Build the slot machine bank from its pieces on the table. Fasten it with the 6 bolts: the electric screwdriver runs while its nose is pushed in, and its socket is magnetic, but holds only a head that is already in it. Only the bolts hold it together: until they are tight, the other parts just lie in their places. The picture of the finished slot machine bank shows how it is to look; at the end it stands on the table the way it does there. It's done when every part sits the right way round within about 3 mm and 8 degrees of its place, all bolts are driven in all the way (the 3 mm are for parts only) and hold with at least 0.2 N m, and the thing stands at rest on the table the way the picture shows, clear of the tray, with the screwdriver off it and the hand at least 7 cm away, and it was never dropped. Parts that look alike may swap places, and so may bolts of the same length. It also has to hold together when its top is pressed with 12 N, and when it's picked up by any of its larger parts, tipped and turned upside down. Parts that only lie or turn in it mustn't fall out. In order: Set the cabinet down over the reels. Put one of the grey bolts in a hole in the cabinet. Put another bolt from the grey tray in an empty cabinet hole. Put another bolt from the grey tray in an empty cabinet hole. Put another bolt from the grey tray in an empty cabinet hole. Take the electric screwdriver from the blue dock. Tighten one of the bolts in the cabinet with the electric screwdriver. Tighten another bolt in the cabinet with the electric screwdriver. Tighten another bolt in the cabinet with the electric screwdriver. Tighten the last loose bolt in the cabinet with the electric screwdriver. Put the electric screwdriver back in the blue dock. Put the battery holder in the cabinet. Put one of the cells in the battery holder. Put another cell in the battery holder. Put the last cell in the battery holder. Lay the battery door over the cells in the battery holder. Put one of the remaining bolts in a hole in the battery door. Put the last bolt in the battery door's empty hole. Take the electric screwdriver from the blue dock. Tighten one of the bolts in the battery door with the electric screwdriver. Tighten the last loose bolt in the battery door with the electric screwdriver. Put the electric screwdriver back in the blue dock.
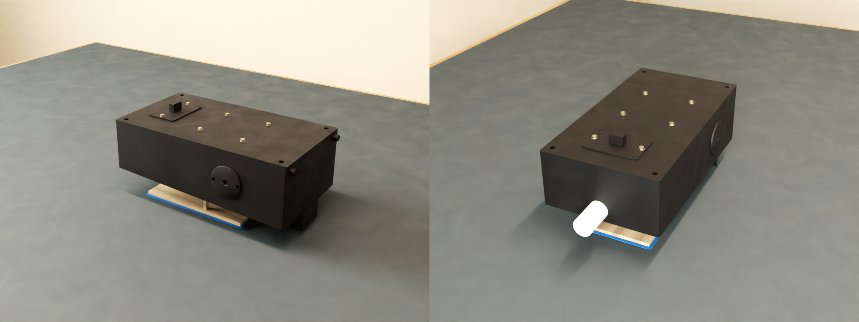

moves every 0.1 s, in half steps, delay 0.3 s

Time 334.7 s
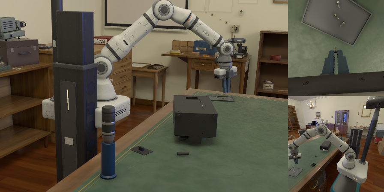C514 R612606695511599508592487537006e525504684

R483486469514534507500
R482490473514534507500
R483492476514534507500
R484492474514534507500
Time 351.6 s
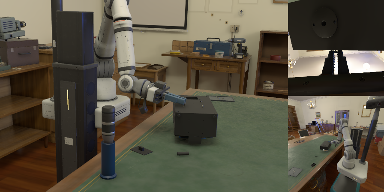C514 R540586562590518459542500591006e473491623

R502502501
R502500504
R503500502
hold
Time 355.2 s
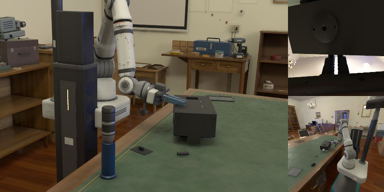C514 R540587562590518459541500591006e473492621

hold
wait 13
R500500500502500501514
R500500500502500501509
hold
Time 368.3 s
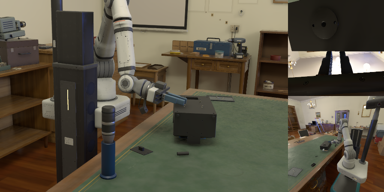C514 R540585562590518459541499591015e473491623

R545474582495488511504
R552492594493482517500
R550500597492476522500
R545506589491474523500
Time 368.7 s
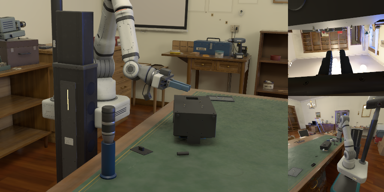C514 R546575573590521462538502592015e471483636

R540512583491472523500
R539516580491472523500
R538516579492472526500
R538518579492472526500
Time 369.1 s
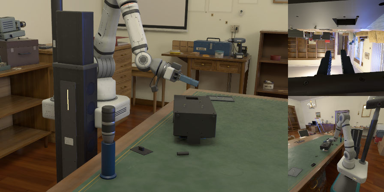C514 R557575592591534476521512597019e472479648

R535518580491474523500
R535520580491474523500
R535518580490472525504
R534518577492472526500
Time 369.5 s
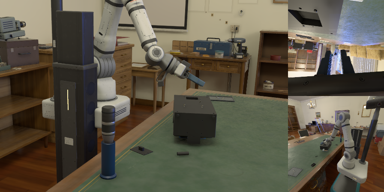C514 R565579609587549492498520598019e474477654

R533520576493474524500
R533522576491474523500
R532522578491472523500
R532522578493472524500
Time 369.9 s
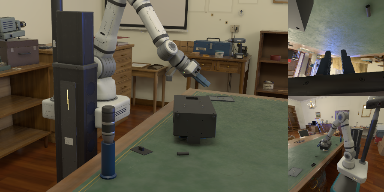C514 R574584627575566506472523593023e478477660

R530522576493474524500
R528520575491474523500
R528518573491474523500
R531518572491474523500
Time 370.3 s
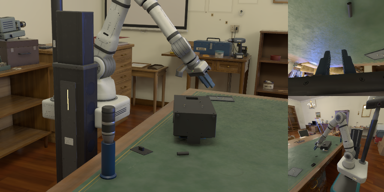C514 R581588642562577514453522586023e483478662

R529518574490474525504
R530516576492474526500
R531514575493474524500
R532518573491472523500
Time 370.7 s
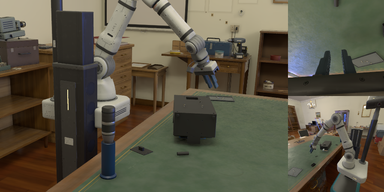C514 R588592659541589520432516572023e494482667

R532520573491472523500
R532520573493474524500
R533520576493474524500
R535524580491474523500
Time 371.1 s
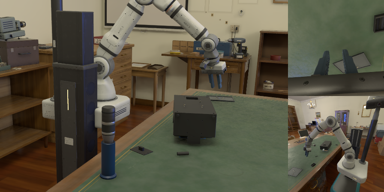C514 R596596675520596520417506556027e507489672

R539528585492476522500
R543532585494482515500
R544532584496486512500
R538534575497490508500
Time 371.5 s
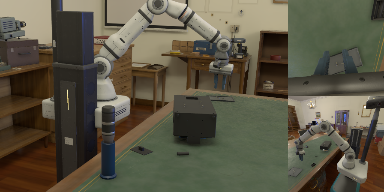C514 R602600689502598517409494541027e518497677

R531536560
R519532540
R508526520
R502516508
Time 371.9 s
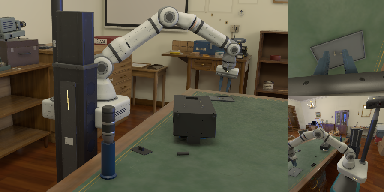C514 R612608707491599514406487532027e533514688

R501506503
hold
hold
hold
